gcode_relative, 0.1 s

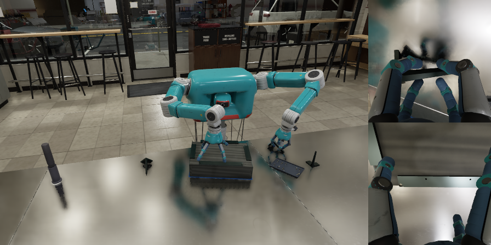R 572 -178 138, -2 -1 -100, 85 53 -3, 126, tips 0 -72 123, 96 0 108, 0 73 123, -96 0 109. L 401 260 23, -18 -7 -98, 40 91 -14, 34, tips 0 24 123, 24 0 123, 0 -24 123, -24 0 123. Base. Camera 1515 -421 793, -89 10 -45, 13 99 -3

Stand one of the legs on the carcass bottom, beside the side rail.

T2 G91 G1 X0.0 Y0.0 Z0.0 A0.0 B0.0 C0.0 S32.9
T2 M100 (thumb) 0.0 -1.9 0.0
T2 M100 (index) -2.6 0.0 0.0
T2 M100 (middle) 0.0 2.3 0.0
T2 M100 (ring) 2.3 0.0 0.0
